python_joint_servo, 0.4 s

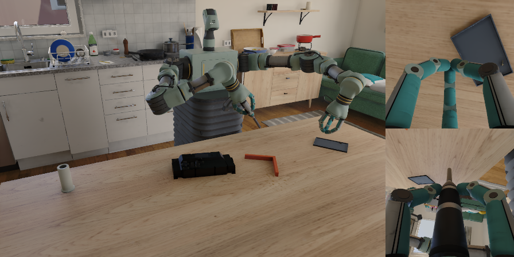R joints 79 33 -62 114 -110 92 68, 440 -7 197, -1 60 -80, -96 22 17, 23, tips 0 -21 146, 18 9 145, -16 8 144. L joints 101 33 -118 51 -93 110 101, 581 324 96, -24 -15 -96, -57 82 1, 1, tips 0 10 145, 7 -4 144, -7 -4 144. Torso joints 259. Base. Camera 1375 -708 625, -83 38 -41, 42 91 -1
right.servo_j([1.379, 0.580, -1.083, 1.992, -1.920, 1.604, 1.190])
right.gripper.move(0.023)
right.move_thumb(0.000, -0.021, 0.146)
right.move_index(0.018, 0.009, 0.145)
right.move_middle(-0.016, 0.008, 0.144)
left.servo_j([1.758, 0.576, -2.067, 0.885, -1.618, 1.914, 1.769])
left.gripper.move(0.001)
left.move_thumb(0.000, 0.010, 0.145)
left.move_index(0.007, -0.004, 0.144)
left.move_middle(-0.007, -0.004, 0.144)
torso.move(0.259)
base.move(0.000, 0.000, 0.000)

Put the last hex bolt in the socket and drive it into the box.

right.servo_j([1.380, 0.581, -1.083, 1.992, -1.920, 1.605, 1.189])
right.gripper.move(0.008)
right.move_thumb(0.002, 0.001, 0.135)
right.move_index(-0.008, -0.012, 0.124)
right.move_middle(0.003, -0.004, 0.132)
left.servo_j([1.719, 0.510, -2.220, 0.636, -1.759, 1.954, 1.960])
left.gripper.move(0.000)
left.move_thumb(0.000, 0.005, 0.142)
left.move_index(-0.002, 0.001, 0.140)
left.move_middle(0.001, 0.000, 0.140)
